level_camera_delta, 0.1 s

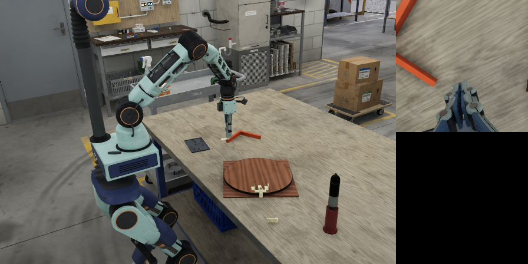R 105 795 1712, 0 100 -1, 22 0 -98, 0. Base. Camera 1635, -3 41 91, 100 6 0

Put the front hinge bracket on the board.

R500500500500500500499 B500469500
